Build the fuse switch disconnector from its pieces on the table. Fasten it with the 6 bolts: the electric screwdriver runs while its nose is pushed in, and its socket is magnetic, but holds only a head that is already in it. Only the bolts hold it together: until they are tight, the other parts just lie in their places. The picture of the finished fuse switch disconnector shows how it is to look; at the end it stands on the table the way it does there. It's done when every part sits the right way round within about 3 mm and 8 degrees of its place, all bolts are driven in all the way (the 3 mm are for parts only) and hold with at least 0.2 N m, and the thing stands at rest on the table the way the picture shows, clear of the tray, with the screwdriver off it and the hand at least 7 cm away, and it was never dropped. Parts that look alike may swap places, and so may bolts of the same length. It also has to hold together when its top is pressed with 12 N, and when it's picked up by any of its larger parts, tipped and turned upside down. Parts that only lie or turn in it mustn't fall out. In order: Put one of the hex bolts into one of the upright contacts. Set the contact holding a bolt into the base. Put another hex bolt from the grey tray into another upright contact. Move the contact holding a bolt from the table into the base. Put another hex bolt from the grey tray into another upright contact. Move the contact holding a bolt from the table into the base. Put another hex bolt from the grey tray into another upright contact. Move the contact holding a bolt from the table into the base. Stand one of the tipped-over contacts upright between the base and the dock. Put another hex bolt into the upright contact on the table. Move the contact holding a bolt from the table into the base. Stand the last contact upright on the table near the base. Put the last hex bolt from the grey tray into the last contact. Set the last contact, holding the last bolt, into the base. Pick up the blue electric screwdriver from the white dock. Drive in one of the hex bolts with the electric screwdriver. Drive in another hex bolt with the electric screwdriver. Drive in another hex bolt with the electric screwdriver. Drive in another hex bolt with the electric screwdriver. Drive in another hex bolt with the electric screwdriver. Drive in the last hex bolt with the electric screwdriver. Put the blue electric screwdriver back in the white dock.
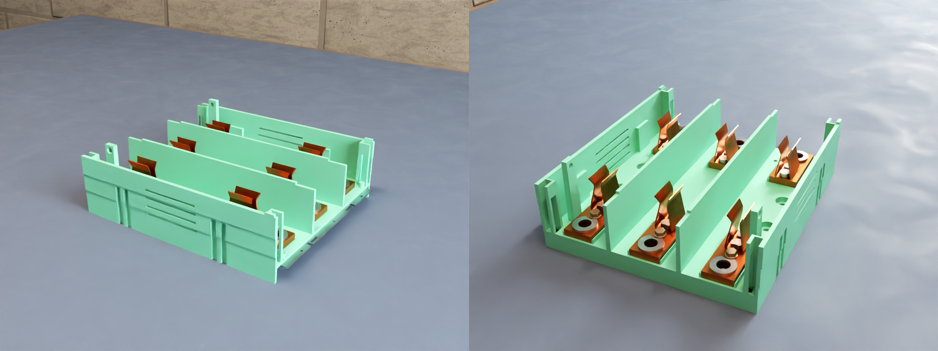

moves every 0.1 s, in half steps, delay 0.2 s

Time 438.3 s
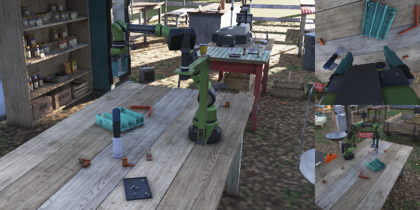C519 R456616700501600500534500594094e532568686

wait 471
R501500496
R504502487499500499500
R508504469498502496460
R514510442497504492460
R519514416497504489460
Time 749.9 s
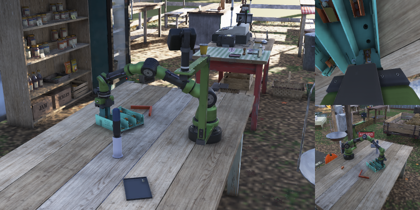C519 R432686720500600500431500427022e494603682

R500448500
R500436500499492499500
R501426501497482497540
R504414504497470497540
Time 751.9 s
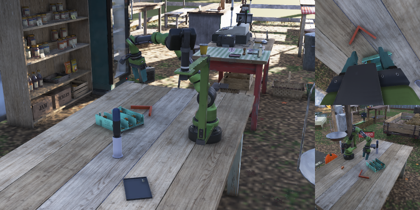C519 R482639761519597517568500426064e524574696

R584500531508444494500
R584500525510444496500
R585500521510444496500
R587500516510444498500
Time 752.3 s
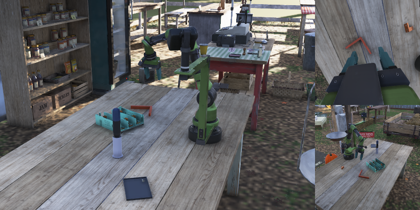C519 R500640767513595530592500461064e539566693

R585502515510446498500
R586504508510446498500
R589508499511444500500
R590510492510444501500
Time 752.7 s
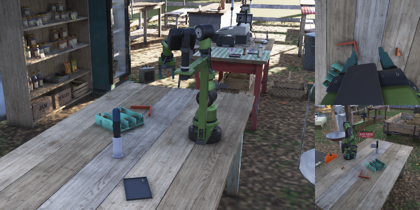C519 R519640771499592540600500502064e558562687

R592510488509444503500
R591514480509444503500
R590520473509444503500e620534470
R586530466509444503500
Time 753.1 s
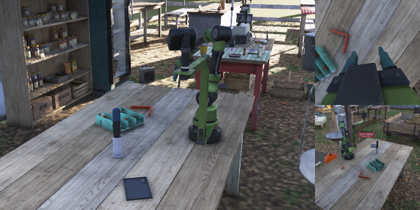C519 R538642769479588542590501543064e577562679

R578544459507444504500
R567562459506444506500
R553582465504446507500
R535592475504450507500
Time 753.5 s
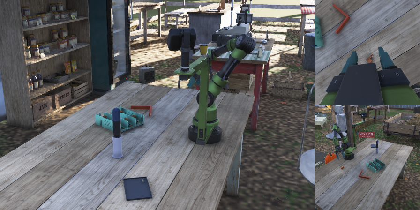C519 R554648762462585536569500572064e604573673

R517594483504456504500
R504586487503464503500
R500572492500470503500
R498556496500480503500
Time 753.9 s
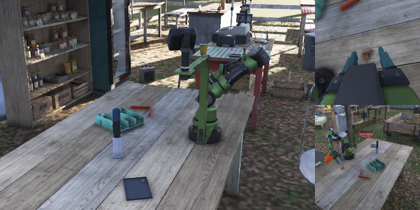C519 R562670755445581520534500594064e623589679

R499542499501490501500
R500528500501496499500
R501518501
R500508500
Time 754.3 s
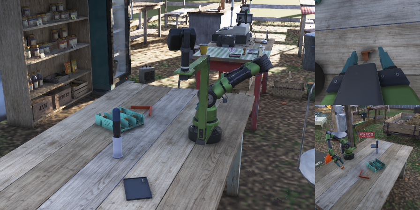C519 R561681754441580512521500598064e630599687

R500502500
hold
hold
hold
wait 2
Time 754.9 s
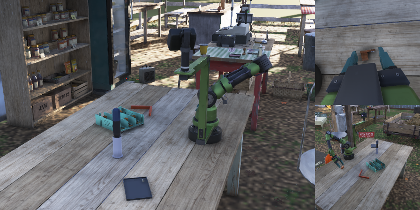C519 R561683754442580512521500598064e630599688

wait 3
R501506499
R501514499
R501520499
R501524499
R501526499
R500522500
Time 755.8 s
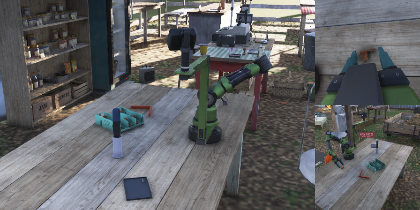C519 R562685754441580512521500598064e630600689

R500516500
R500510500
R500506500
hold
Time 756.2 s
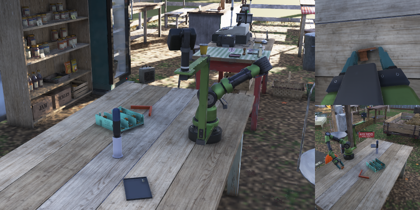C519 R562690754441580512521500598064e631602691

hold
R500498500500500500460
R500498500500500500460
R500500500500500500460
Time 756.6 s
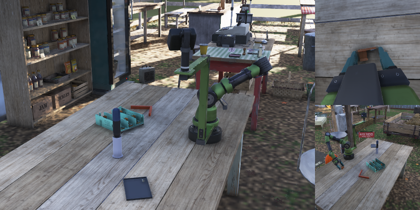C519 R562691754442580512521500598064e631603692

hold
R500500500500500500460
R500500500500498500490
R500500500500498500490
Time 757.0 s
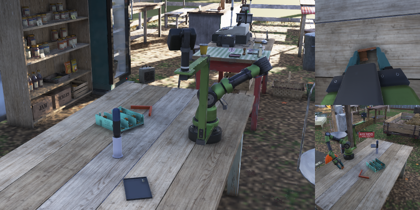C519 R562691754442580513521500598051e631603692

R500500500500500500490
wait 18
R500490500
R500478500
R501458501499500499500
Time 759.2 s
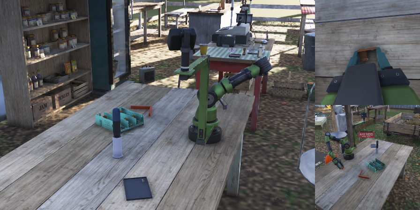C519 R562691754441580512521500598051e631603692

R501440501499502499500
R500422500498504493500
R497408500497506489500
R483402498495506485500
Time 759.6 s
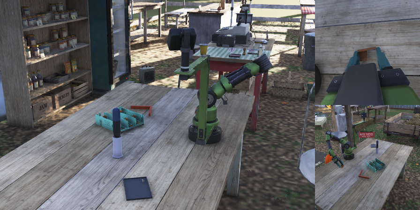C519 R562682754442581512521500598051e629598688

R467404494495508485500
R446420484495510482500
R427440478494510480500
R413460472493508482500
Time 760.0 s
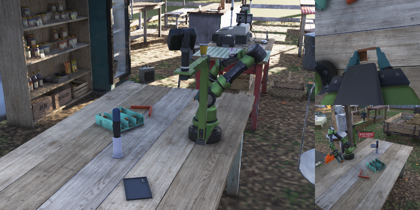C519 R559662753452587513526500597051e618583681

R407472470493508482500
R407480464492510479500
R407484461492510479500
R408488457490510479500
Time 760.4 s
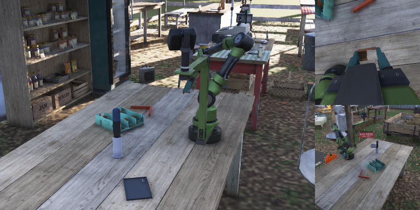C519 R541652748467594511533500594051e601571681

R408490454490512479500
R410494450488512478500
R411498448487510476500
R412500444487510476500
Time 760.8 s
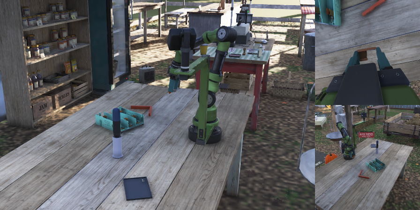C519 R521649739485599507541500591051e581563684

R415500438487512476500
R419504434485512475500
R423506430485512475500
R425506428485512475500
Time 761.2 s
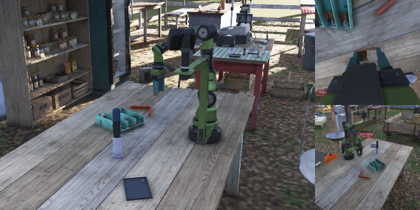C519 R502649727504600497549501587051e558562685

R423506427482510475500e395534483
R429508424480510475500
R437510418480512475500
R441510414480512475500
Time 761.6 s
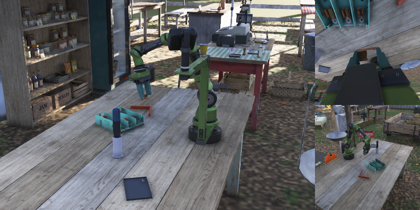C519 R488650713520597486556500583051e535567682

R441510408480512475500
R444514405480510475500
R447518405478510474500
R454522406477512475500
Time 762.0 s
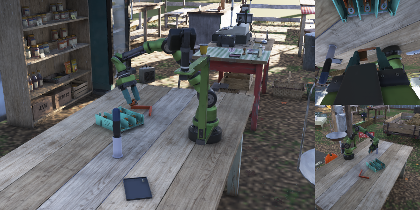C519 R472652693538587468563501577051e517577680

R460526406477512478500
R464540410477510478500
R468556417477510478500e446578490
R477568437478510479500
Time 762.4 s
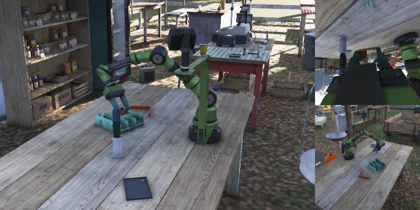C519 R461657672550572452569500572051e503590680

R486572459481508482500
R492568479483508486500
R496560490486506489500
R498548496491504492500
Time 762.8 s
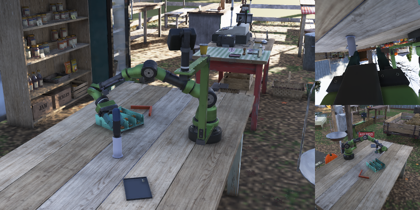C519 R456670658557554438574500568051e493607679

R500540500493504493500
R500534500
R500532500497502497500
R501528501
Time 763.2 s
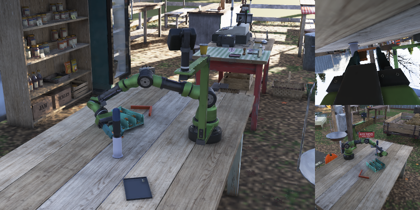C519 R456681656558545432576500565051e489617682

R500524503
R500516503
R501512501
hold
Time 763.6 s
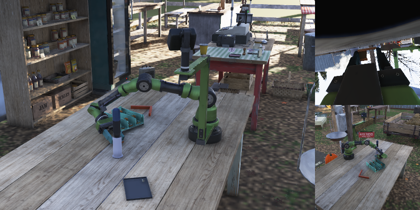C519 R456688657558543431577500564051e487622683

R501502499500500500514
R500500500500500500511
hold
hold
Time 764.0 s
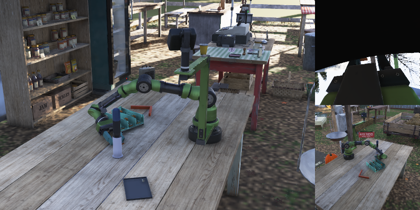C519 R456689657558543431577500564051e487623682

hold
hold
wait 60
R500496500
R499486499
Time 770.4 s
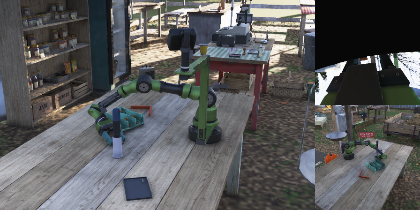C519 R456689657558543431577500564062e487623683

R499472499
R500456500
R500452500500494503500
R501468501506482506500
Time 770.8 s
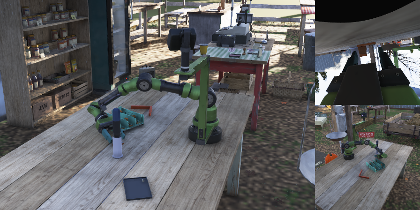C519 R456685657558543431577500564062e488621683

R503486506512470511462
R504492507513462515500
R503494506513458518500
R502494504513456521500
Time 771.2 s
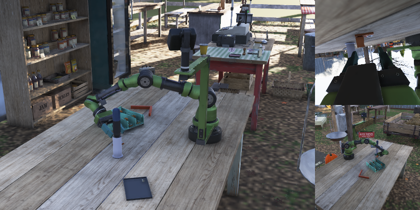C519 R456679657565551443565500576062e489617682

R502494504513454524500e509482459
R500496503510452524500
R499498501509452525500
R497498500505452527500
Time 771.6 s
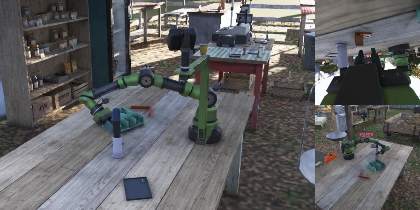C519 R457678658570566472537500593024e490615676

R499498499502452527500
R497498497501452525500
R494498494499454527500
R493498496496454527500
